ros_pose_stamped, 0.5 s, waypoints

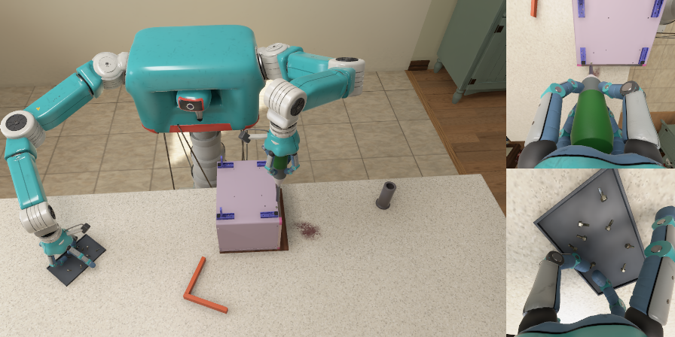R 539 -399 9, 0 0 -100, 91 -42 0, 9, tips 0 -11 111, 96 0 109, 0 11 111, -96 0 109. L 502 240 350, -1 0 -100, -71 -70 0, 29, tips 0 23 122, 21 0 123, 0 -19 122, -21 0 122. Base. Camera 1139 148 1088, -65 2 -76, 5 100 -1
right_pose: {position: {x: 0.5390, y: -0.3995, z: 0.0089}, orientation: {x: -0.842, y: -0.539, z: -0.002, w: 0.002}}
right_gripper: {position: 0.0088}
right_thumb: {thumb_x: 0.0000, thumb_y: -0.0107, thumb_z: 0.1110}
right_index: {index_x: 0.0960, index_y: 0.0000, index_z: 0.1085}
right_middle: {middle_x: 0.0000, middle_y: 0.0115, middle_z: 0.1110}
right_ring: {ring_x: -0.0959, ring_y: 0.0000, ring_z: 0.1086}
left_pose: {position: {x: 0.5022, y: 0.2402, z: 0.3501}, orientation: {x: 0.923, y: -0.384, z: -0.003, w: 0.000}}
left_gripper: {position: 0.0292}
left_thumb: {thumb_x: 0.0000, thumb_y: 0.0234, thumb_z: 0.1221}
left_index: {index_x: 0.0215, index_y: 0.0000, index_z: 0.1229}
left_middle: {middle_x: 0.0000, middle_y: -0.0192, middle_z: 0.1221}
left_ring: {ring_x: -0.0214, ring_y: 0.0000, ring_z: 0.1224}
base: {forward: 0.0000, left: 0.0000, turn_left: 0.000}

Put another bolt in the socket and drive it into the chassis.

right_pose: {position: {x: 0.5390, y: -0.3995, z: 0.0029}, orientation: {x: -0.842, y: -0.539, z: -0.002, w: 0.002}}
right_thumb: {thumb_x: 0.0000, thumb_y: -0.0109, thumb_z: 0.1111}
right_index: {index_x: 0.0962, index_y: 0.0000, index_z: 0.1083}
right_middle: {middle_x: 0.0000, middle_y: 0.0116, middle_z: 0.1107}
right_ring: {ring_x: -0.0960, ring_y: 0.0000, ring_z: 0.1085}
left_pose: {position: {x: 0.5020, y: 0.2400, z: 0.3510}, orientation: {x: 0.923, y: -0.384, z: -0.003, w: 0.000}}
left_gripper: {position: 0.0148}
left_thumb: {thumb_x: 0.0000, thumb_y: -0.0016, thumb_z: 0.1071}
left_index: {index_x: -0.0185, index_y: -0.0040, index_z: 0.0909}
left_middle: {middle_x: -0.0010, middle_y: 0.0178, middle_z: 0.0934}
left_ring: {ring_x: 0.0176, ring_y: -0.0040, ring_z: 0.0939}
